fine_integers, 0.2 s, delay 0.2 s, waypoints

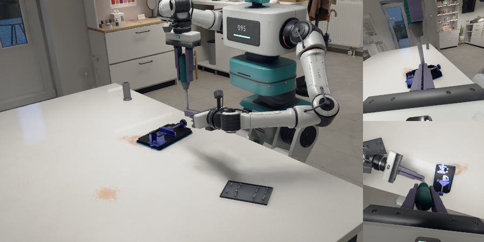R 451 45 293, 0 -1 -100, 26 -97 1, 35. L 451 55 157, 0 -98 -18, -100 0 0, 3. Base. Camera 1173 1240 703, -46 -80 -38, -85 52 -6
45109,4546,29276,31074,4144,-66,3523,45054,5464,15722,13389,-13423,11198,259,0,0,0

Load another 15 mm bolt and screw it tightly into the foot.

45110,4535,29230,31094,4117,-92,2524,45051,5447,15669,13400,-13354,11177,1359,-10,-1,-3
